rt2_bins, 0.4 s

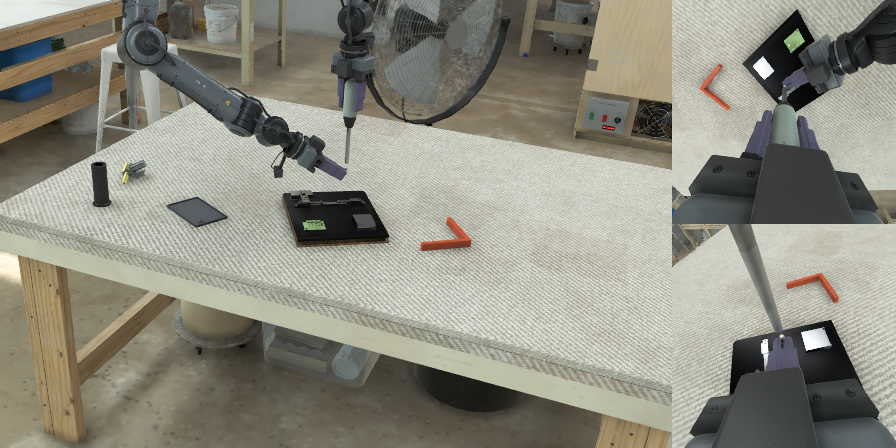R 452 -14 900, 59 60 -54, 71 -70 0, 2. L 462 0 1083, 0 1 -100, -100 0 0, 35. Base. Camera 1497 -1484 1663, -52 73 -45, 80 60 6

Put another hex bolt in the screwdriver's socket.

0 128 128 138 128 128 129 255 128 128 128 128 128 128 254 128 128 128
